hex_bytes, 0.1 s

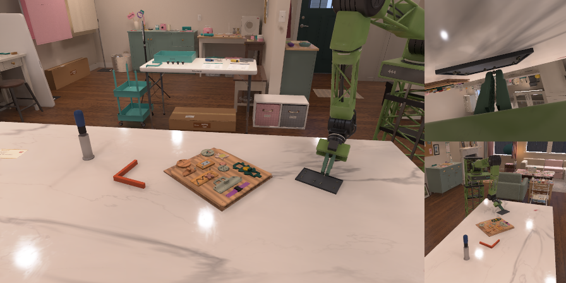R 414 570 846, -44 55 -71, 85 0 -53, 6. Base. Camera 593, 0 45 89, 100 0 0

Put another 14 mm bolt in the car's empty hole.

7887BD7F37CA7E47B8FEF800800800
